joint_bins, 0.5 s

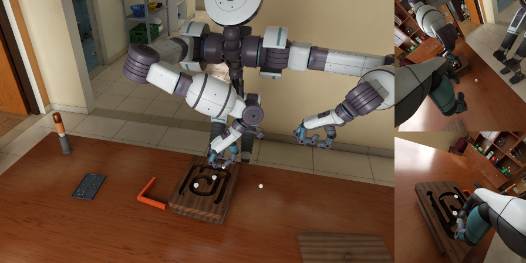R joints 133 9 -112 115 -97 102 -16, 569 58 135, 0 0 -100, 50 -87 0, 3, tips 24 40 133, 27 71 135, 9 55 81. L joints 119 83 -82 113 -55 78 118, 544 379 275, 0 0 -100, 1 100 0, 15, tips 24 -33 133, 26 -83 135, 9 -54 92. Torso joints 399. Base. Camera 1539 244 971, -79 -23 -56, -27 96 -2

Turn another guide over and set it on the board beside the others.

135 147 118 144 121 121 125 1 128 128 128 128 128 128 128 128 128 130 128 129 128 129 130 129 33 128 128 128 128 128 128 128 128 128 124 128 128 128
